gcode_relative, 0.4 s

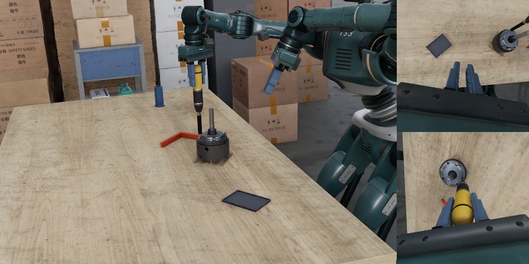R 567 -82 276, 0 0 -100, 87 50 0, 31. L 421 169 293, 42 -11 -90, -26 -96 0, 14. Base. Camera 938 1497 660, -21 -92 -32, -97 24 -6

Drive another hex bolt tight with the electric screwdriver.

T1 G91 G1 X-22.6 Y31.1 Z4.4 A0.0 B0.0 C0.0 S15.3
